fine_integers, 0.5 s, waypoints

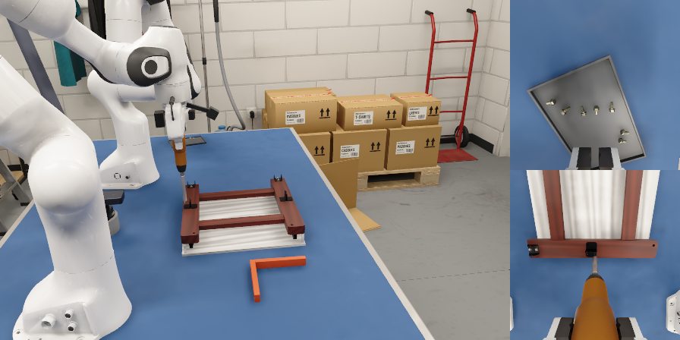R 240 -19 252, 3 0 -100, 0 -100 0, 35. L 210 728 60, 0 0 -100, 17 99 0, 6. Camera 319 -1138 618, 9 92 -38, 99 -11 -3
24005,-1919,25248,-31409,-31,-408,3524,20986,72836,6001,-2677,-31279,-36,615

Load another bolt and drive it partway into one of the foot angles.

24090,-1841,24292,-31410,-24,-409,0,21429,72928,4083,-2176,-31312,-7,808
